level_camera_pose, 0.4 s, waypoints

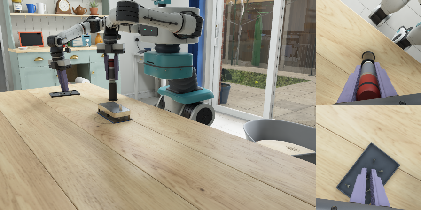R -506 324 1560, 8 99 12, 84 -1 -54, 10. L -225 238 1423, 0 100 0, 99 0 -15, 32. Base. Camera 1112, 0 26 97, 100 0 0
R373581640508599512584499446010 L444559606500600500599500485032 B500500500

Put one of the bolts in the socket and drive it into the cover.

R372581640512598516580499441010 L444559606500600500599500485000
